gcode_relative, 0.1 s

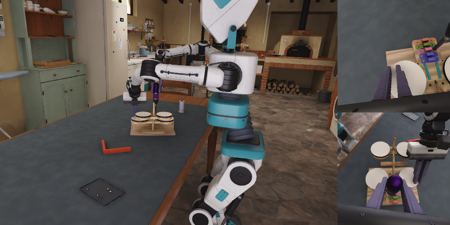R 487 -163 992, -12 59 -80, 98 21 1, 35. L 586 -74 854, 20 -47 -86, -92 -39 0, 13. Base. Camera -5 1240 1311, 27 -92 -29, -96 -29 4

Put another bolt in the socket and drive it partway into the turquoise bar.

T1 G91 G1 X0.0 Y0.0 Z0.0 A0.0 B0.0 C0.0 S25.0
